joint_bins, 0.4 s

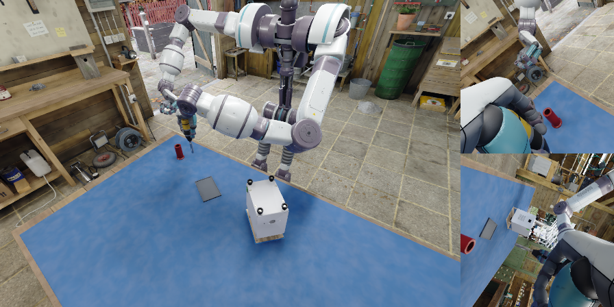R joints 30 98 -72 106 28 54 -47, 462 -489 264, 94 29 -19, -29 96 6, 0, tips 25 50 133, 28 65 134, 9 55 81. L joints 60 11 -58 94 77 -82 -37, 544 -203 284, -1 -3 -100, 27 96 -3, 25, tips 22 -34 153, 34 -76 154, 8 -83 154. Torso joints 569. Base. Camera 1087 481 843, -60 -49 -64, -60 80 -5

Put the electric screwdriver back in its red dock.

129 142 122 119 152 137 124 1 128 128 128 128 128 128 128 128 128 137 93 115 94 137 122 95 21 128 128 128 128 128 128 128 128 128 127 128 128 128
